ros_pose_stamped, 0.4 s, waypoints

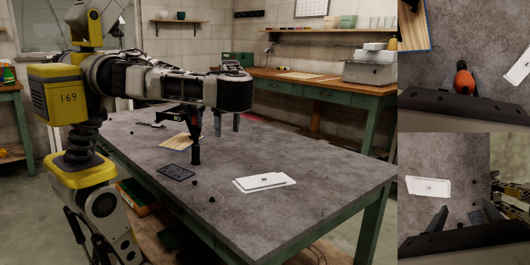R 371 -304 1017, 0 0 -100, -100 9 0, 76. L 496 -18 955, 26 0 -97, 0 -100 0, 34. Base. Camera -368 -923 1336, 66 68 -32, 72 -70 0
right_pose: {position: {x: 0.3705, y: -0.3037, z: 1.0174}, orientation: {x: -0.676, y: 0.737, z: 0.002, w: 0.001}}
right_gripper: {position: 0.0758}
left_pose: {position: {x: 0.4956, y: -0.0184, z: 0.9553}, orientation: {x: -0.992, y: 0.001, z: -0.129, w: 0.001}}
left_gripper: {position: 0.0342}
base: {forward: 0.0000, left: 0.0000, turn_left: 0.000}

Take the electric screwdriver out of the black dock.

right_pose: {position: {x: 0.3616, y: -0.2345, z: 0.9724}, orientation: {x: -0.514, y: 0.858, z: 0.001, w: -0.001}}
right_gripper: {position: 0.0481}
left_pose: {position: {x: 0.4953, y: -0.0184, z: 1.0212}, orientation: {x: -0.991, y: 0.001, z: -0.130, w: 0.001}}
left_gripper: {position: 0.0230}
